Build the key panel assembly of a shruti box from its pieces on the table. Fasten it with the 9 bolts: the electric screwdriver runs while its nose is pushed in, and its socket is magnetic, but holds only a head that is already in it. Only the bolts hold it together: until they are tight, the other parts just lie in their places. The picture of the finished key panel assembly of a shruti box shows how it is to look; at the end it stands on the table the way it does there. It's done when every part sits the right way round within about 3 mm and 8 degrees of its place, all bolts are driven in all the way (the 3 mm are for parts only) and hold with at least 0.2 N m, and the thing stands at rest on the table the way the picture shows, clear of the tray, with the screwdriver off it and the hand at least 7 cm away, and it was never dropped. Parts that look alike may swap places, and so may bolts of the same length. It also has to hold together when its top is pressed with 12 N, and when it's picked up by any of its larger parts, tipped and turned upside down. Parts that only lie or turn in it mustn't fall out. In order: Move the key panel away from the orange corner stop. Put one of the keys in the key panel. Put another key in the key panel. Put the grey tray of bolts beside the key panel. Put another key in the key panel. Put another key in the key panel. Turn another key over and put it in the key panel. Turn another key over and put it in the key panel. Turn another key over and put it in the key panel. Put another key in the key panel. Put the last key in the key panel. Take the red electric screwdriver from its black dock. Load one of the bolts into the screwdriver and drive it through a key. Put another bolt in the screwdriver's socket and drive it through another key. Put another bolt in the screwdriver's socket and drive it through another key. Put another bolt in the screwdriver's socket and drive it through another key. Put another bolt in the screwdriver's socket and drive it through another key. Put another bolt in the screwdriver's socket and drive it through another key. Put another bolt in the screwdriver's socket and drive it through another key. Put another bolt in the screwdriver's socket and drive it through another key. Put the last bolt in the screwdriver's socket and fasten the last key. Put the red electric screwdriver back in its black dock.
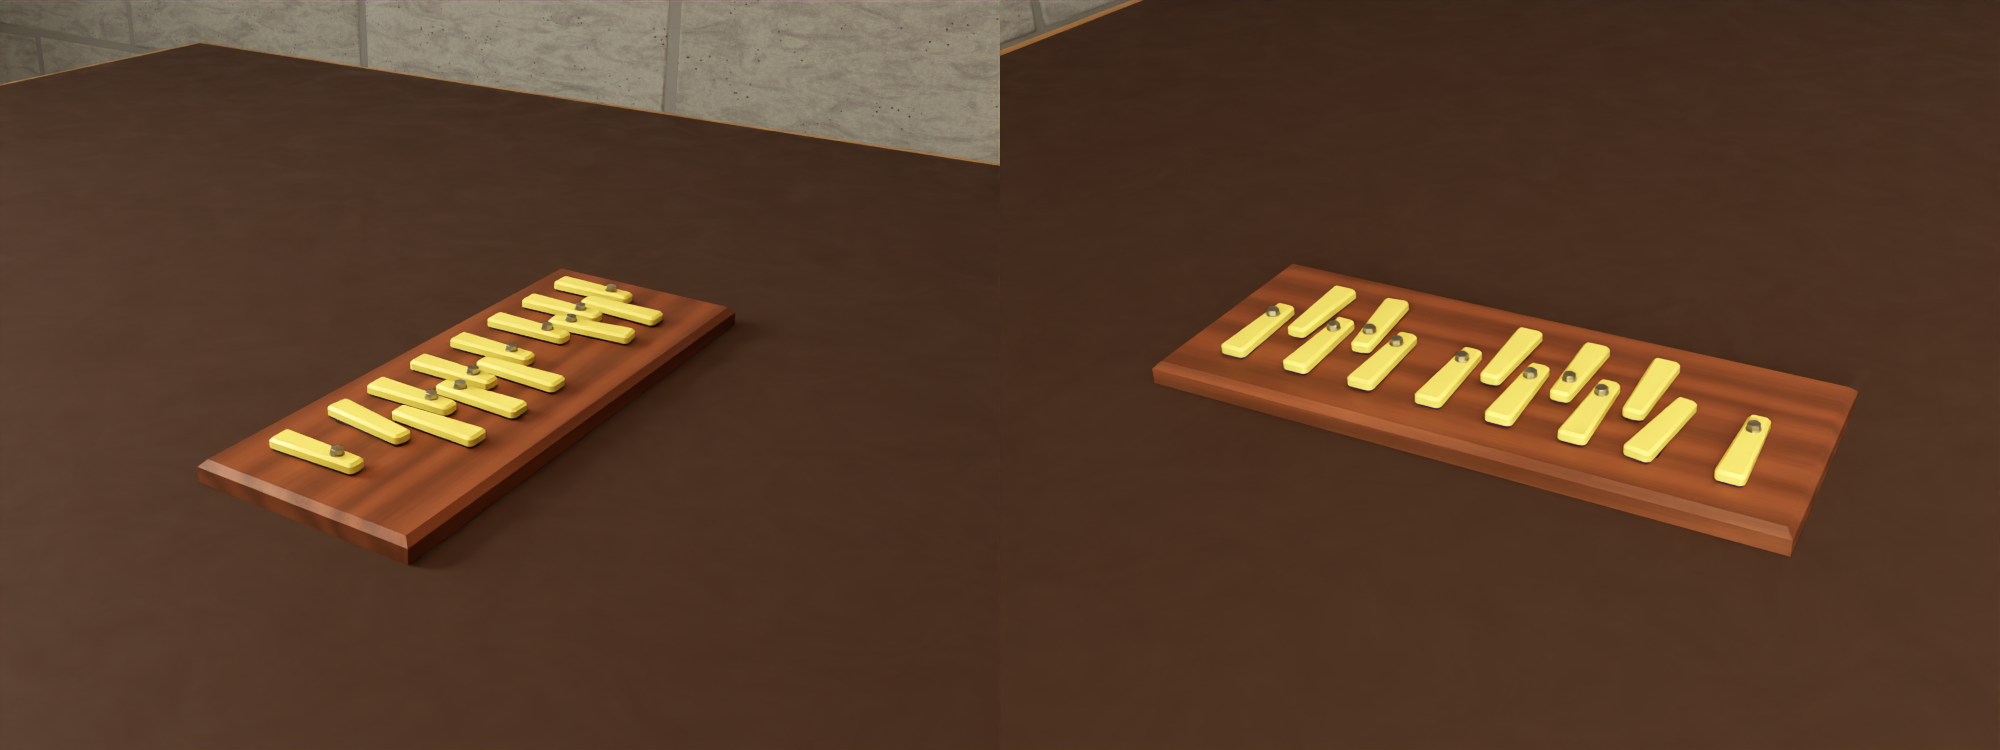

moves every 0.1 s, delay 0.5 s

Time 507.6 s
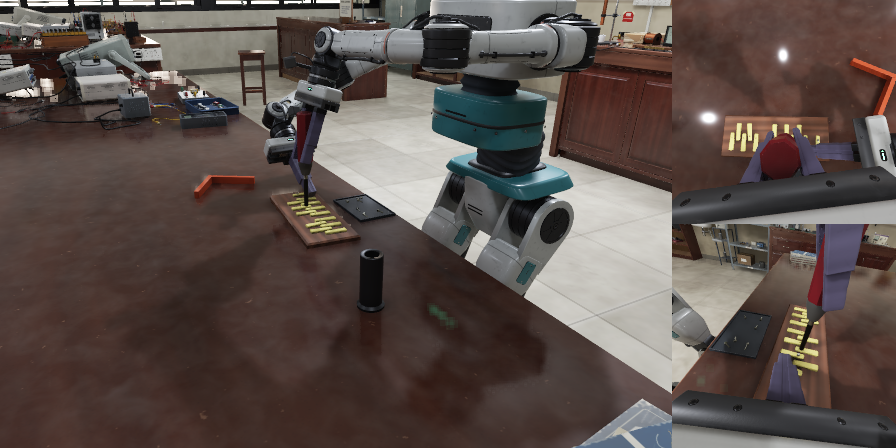C524 R486615556540558429413500451000e502556662 L481589542473595483448500586033e550522499

R500499501 L504475496
R500495502 L513478485503500502500
R500489502501500501500 L524484474506500504500
R501485500505502503500 L529488467507500504500
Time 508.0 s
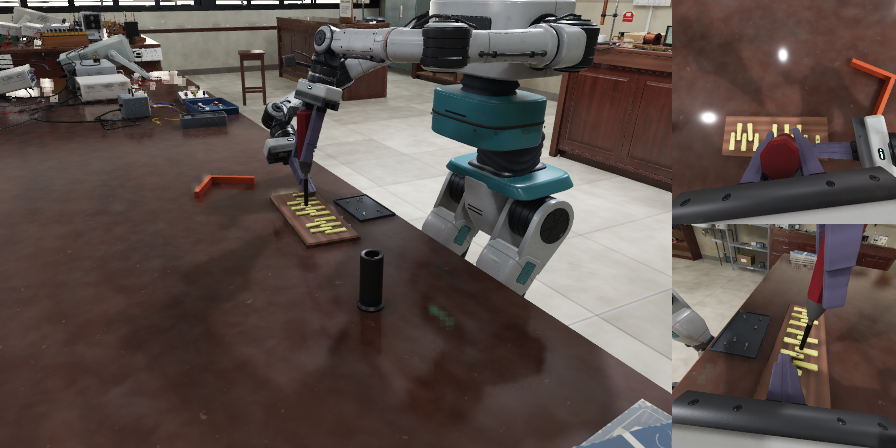C524 R486615556540558429413500451000e502556662 L481588542473595484448500586033e551522499

R504486498511504505514 L530491466507500503500
R506493496518506509507 L531492466507499503500
R509499494524507511508 L531491465507499504500
R510501494527508512500 L532491464507500504500
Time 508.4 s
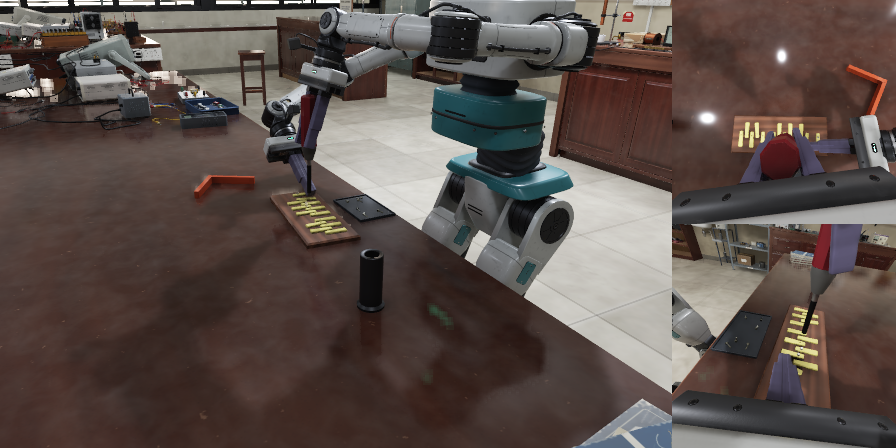C524 R486614557540558429413500451000e502556663 L484579538471595486449497586033e553517494

R510502495528509511505 L531491465508500503500
R511501496528509510500 L530491466507500503500
R511501497527511509500 L531491466507500504500
R509500497519518506500 L531491466507500504500
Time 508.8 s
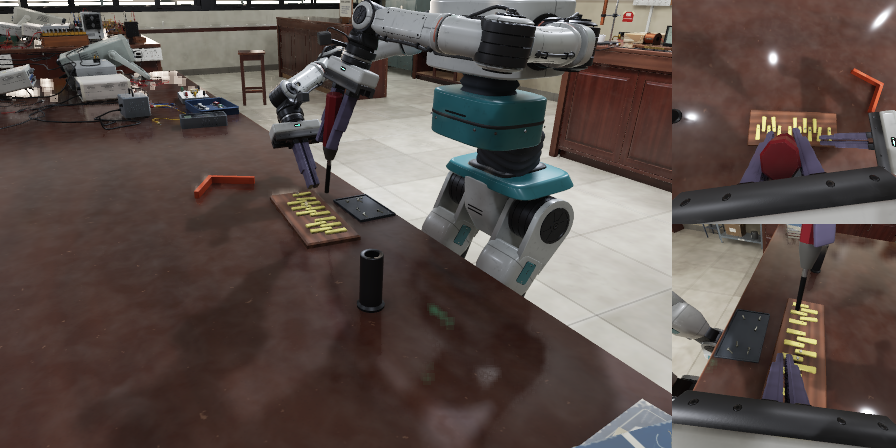C524 R488610555528575440410500457007e499548664 L497575523465593496449484584033e569518473

R508500496511525502500 L530491466507500504500
R507501497505529500500 L529492467507500504500
R507502497502530500500 L529493466506500503500
R507501496501531500500 L527493469506500503500
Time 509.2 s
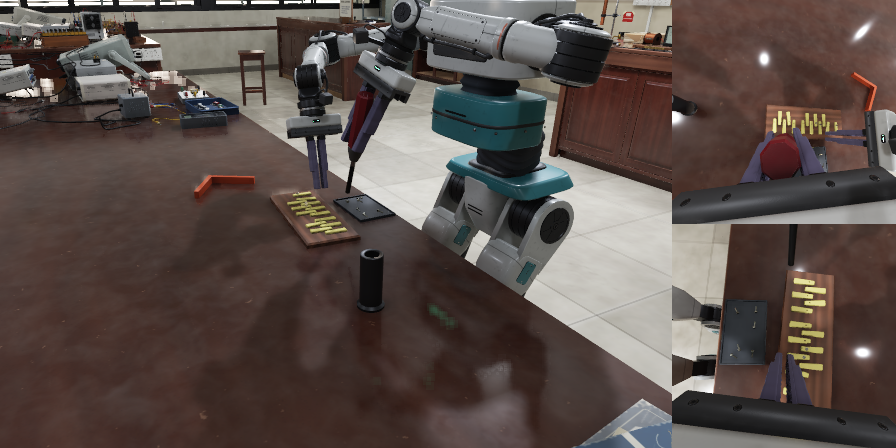C524 R492610553509596474405500469008e492536648 L511571508459591506450472582033e593521458

R507500496501531499500 L523492475505500503500
R507500496501531499500e501498488 L517494483503500502500
R508501496501531499500 L510495490502500501500
R508501496501531499500 L504498496
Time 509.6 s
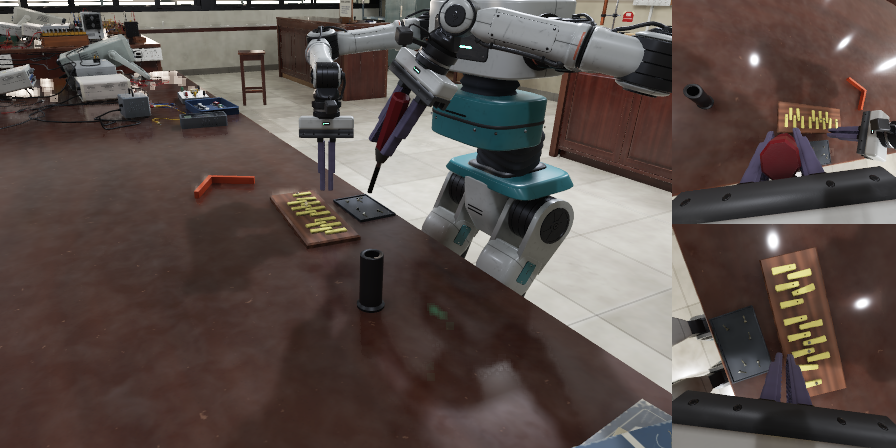C524 R495610552500599488400500501008e491533634 L522568495454587515452461579033e620524453

R508502497502532499500
R508502497501532499500
R508501496501531499500 L501499500
R509501496500531498500
